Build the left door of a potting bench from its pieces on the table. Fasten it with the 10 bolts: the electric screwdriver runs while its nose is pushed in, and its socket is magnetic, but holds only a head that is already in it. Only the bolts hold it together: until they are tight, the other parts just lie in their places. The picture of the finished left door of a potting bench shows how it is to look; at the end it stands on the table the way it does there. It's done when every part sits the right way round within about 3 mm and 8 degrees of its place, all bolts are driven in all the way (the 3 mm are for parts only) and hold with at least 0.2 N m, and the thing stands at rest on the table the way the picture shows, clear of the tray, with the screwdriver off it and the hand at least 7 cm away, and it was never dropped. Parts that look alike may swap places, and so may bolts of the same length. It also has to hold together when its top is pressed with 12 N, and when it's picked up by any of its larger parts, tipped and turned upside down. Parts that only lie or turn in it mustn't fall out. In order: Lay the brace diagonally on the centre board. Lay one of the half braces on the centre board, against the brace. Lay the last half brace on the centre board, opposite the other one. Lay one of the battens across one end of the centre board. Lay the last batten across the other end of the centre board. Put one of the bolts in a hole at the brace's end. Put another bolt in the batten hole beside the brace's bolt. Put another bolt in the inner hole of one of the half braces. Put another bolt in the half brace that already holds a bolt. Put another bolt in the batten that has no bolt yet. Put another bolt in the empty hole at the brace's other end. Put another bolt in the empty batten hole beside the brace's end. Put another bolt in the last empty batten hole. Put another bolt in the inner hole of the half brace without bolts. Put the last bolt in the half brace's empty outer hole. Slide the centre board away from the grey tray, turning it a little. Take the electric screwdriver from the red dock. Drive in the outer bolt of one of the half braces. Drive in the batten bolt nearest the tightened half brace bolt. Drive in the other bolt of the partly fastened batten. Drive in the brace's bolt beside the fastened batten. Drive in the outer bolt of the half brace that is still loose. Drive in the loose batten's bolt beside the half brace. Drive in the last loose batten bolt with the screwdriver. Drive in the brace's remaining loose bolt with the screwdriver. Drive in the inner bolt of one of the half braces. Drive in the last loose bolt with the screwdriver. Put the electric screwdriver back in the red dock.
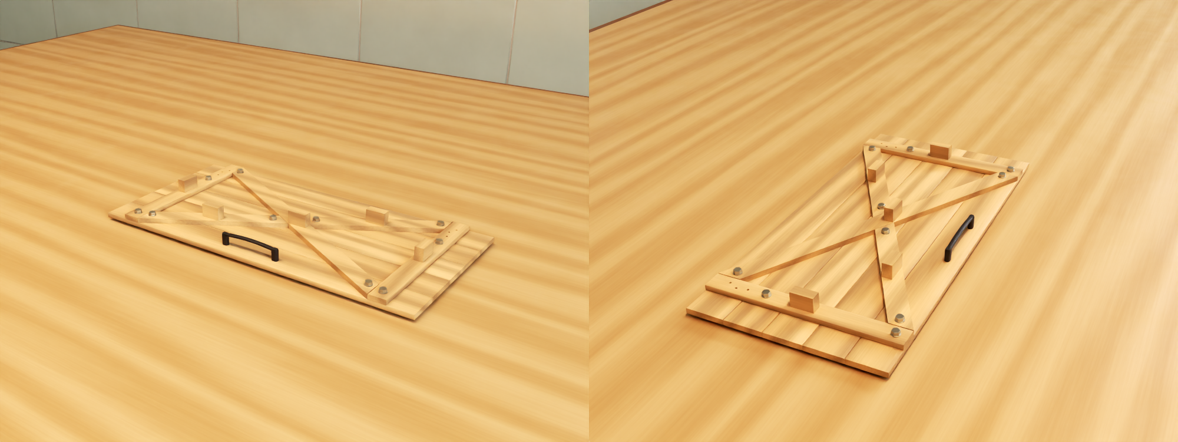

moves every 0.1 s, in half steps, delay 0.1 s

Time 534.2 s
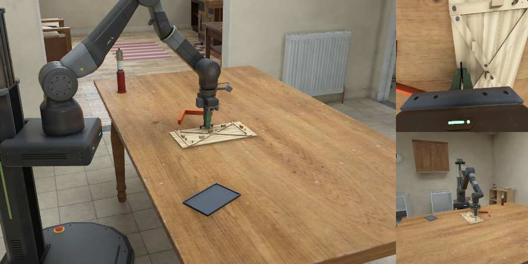C523 R510665645498600498537499407004e454534636

R548498547500518500500
R550496546502518499500
R548496547502520499500
R542498549501524497500
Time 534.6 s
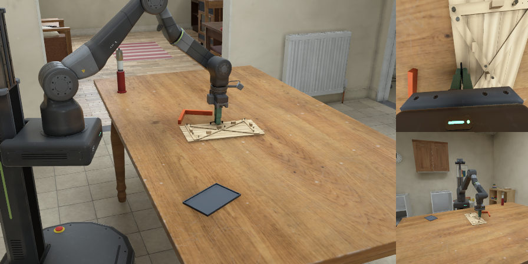C523 R521665655498600499524499403004e458540640

R537498553499528498500
R534500556499532498500
R521498554502532499500
R505498547502530499500
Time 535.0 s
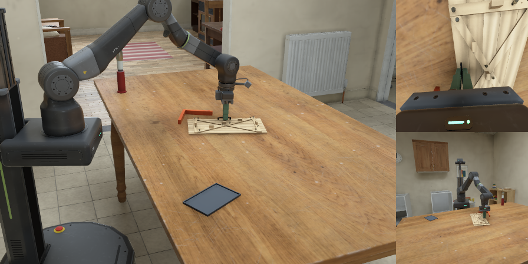C523 R529665667498600499501499400004e460548646

R493498534502522499500
R482498523499514498500
R483498512
R487496506500502500500
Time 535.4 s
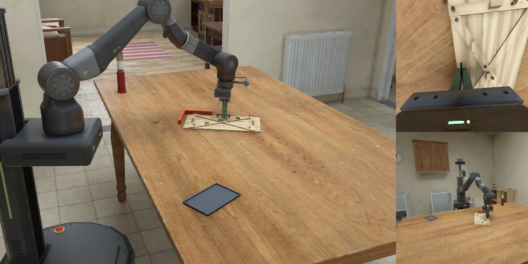C523 R528665674499600500488500401004e459550650

R492496503
hold
hold
hold
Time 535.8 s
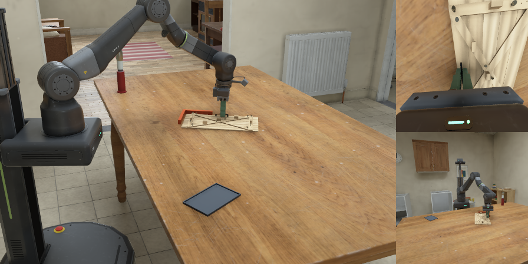C523 R526665675499600500487500401004e458549651

hold
hold
R496498499
R493498504
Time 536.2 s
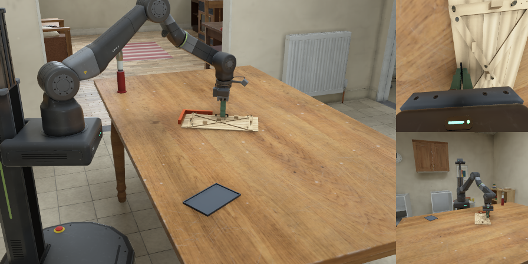C523 R526665675499600500487499401004e458549651

R490496508502502499500
R491496510
R492498507500502500500
R493498504500502500500
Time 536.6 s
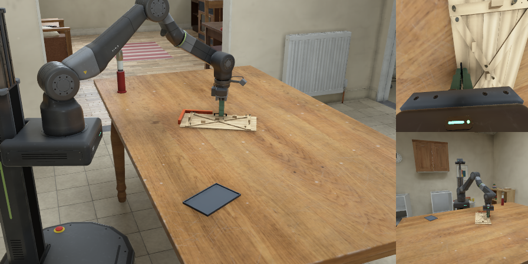C523 R525665677499600500486500401004e457549651

R493498504
R492496509
R489498510501504502500
R487498511
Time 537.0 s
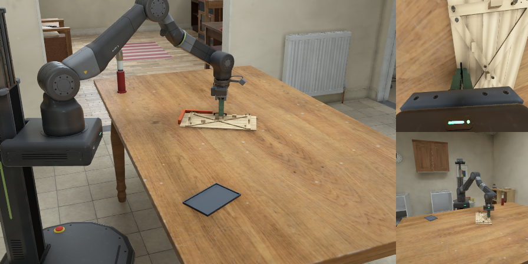C523 R525665678499600500486500401004e457549652

R484498510
R484498510
R485498511
R486498513
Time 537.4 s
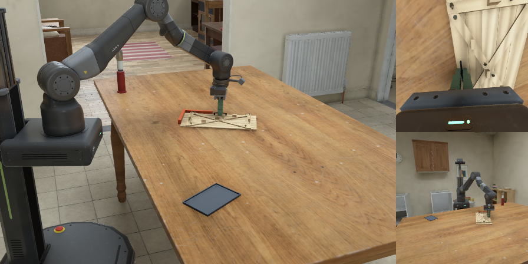C523 R523665679499600499486499401004e456548653

R498498501500500500500
R500500500503502501500
hold
R499498503502502499500
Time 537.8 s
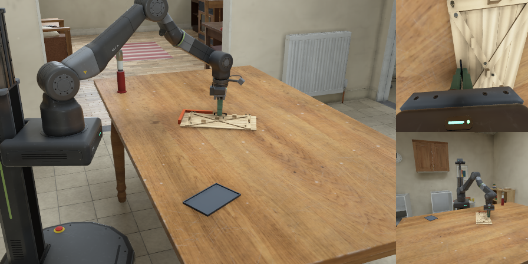C523 R523665679498600499486499401004e456549653

hold
hold
hold
hold
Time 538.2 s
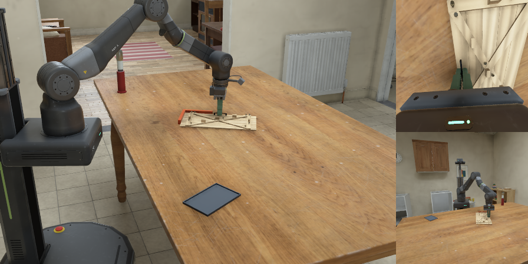C523 R523665679499600499486499401004e456548653

R499498503503504501520
hold
R499498503502502499500
hold
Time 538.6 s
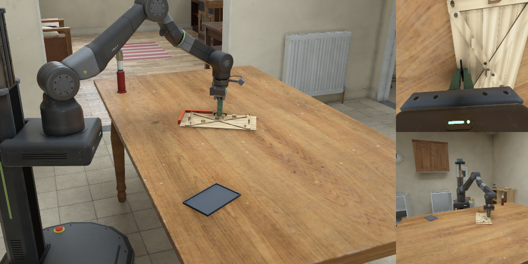C523 R523665679498600500485500401018e457549653

hold
R499498498
hold
hold
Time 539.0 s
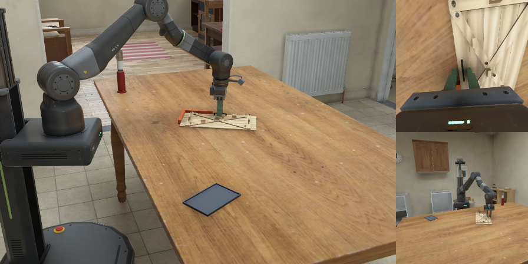C523 R523665679498600500485500401024e457549653

hold
hold
hold
hold
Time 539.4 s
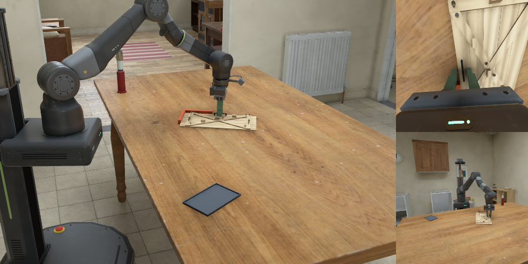C523 R523665679498600500484500401024e457549653

hold
hold
hold
hold
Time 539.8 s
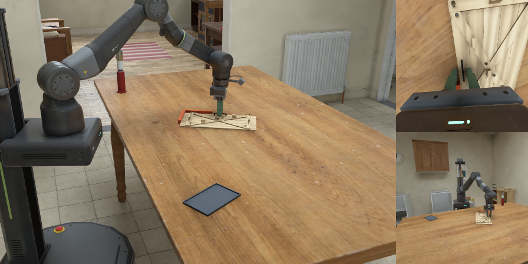C523 R523665679498600500484500401024e457549653

hold
hold
hold
hold
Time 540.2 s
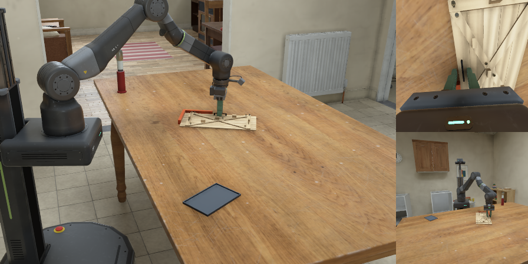C523 R523665679498600500484500401024e457549653

hold
hold
hold
hold
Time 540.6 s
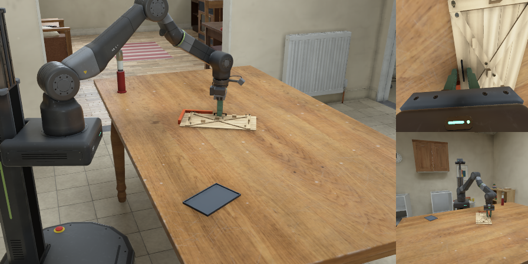C523 R523665679498600500484500401024e457549653

hold
hold
hold
hold
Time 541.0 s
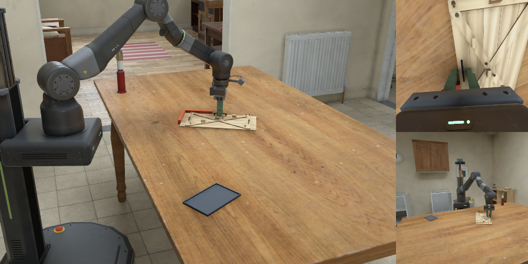C523 R523665679498600500484500401024e457549653

hold
hold
hold
hold
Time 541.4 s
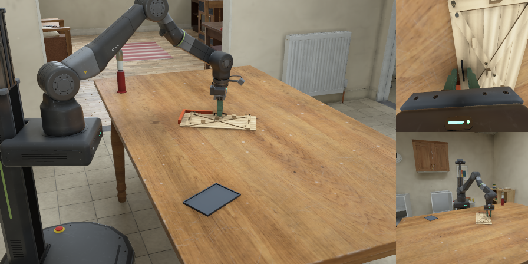C523 R523665679498600500484500401024e457549653

hold
hold
hold
hold
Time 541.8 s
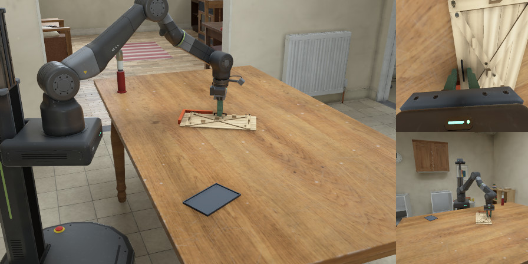C523 R523665679498600500484500401024e457549653

hold
hold
hold
hold
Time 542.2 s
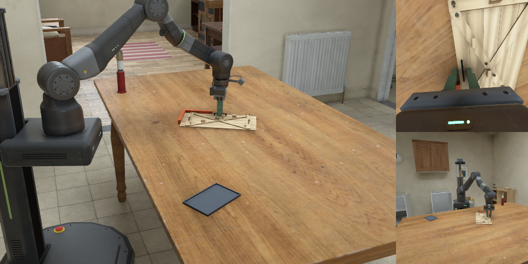C523 R523665679498600500484500401024e457549653

hold
hold
hold
hold
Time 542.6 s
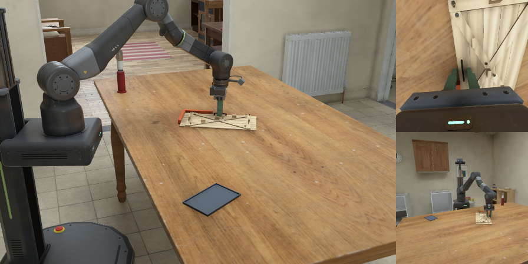C523 R523665679498600500484500401024e457549653

hold
hold
hold
hold
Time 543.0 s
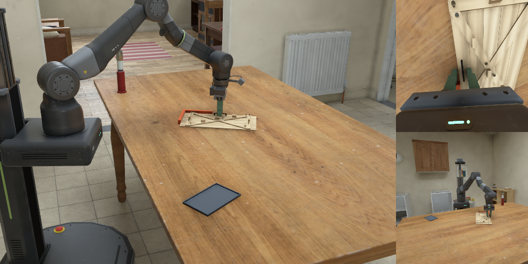C523 R523665679498600500484500401024e457549653

hold
hold
hold
hold
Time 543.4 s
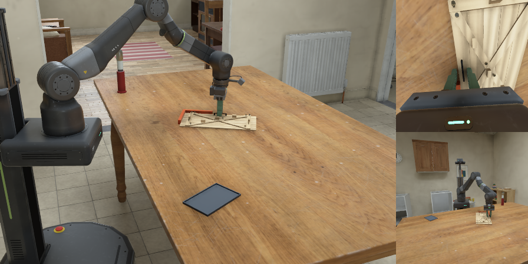C523 R523665679498600500484500401024e457549653

hold
hold
hold
hold
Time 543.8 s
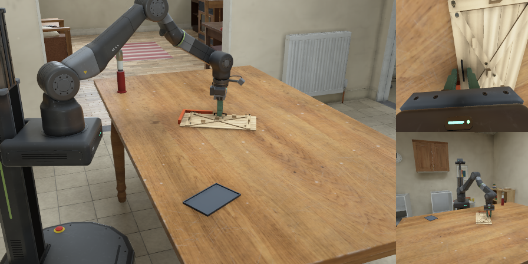C523 R523665679498600500484500401024e457549653

hold
hold
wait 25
R499494498
R499482498e500486500
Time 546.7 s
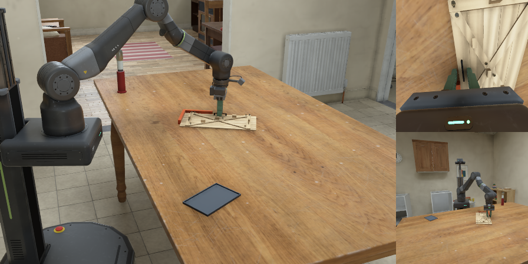C523 R523665679498600500484500401024e457549653

R497468499e503470501
R497454499e503456501
R497446499e503448501
R499438498e503442501
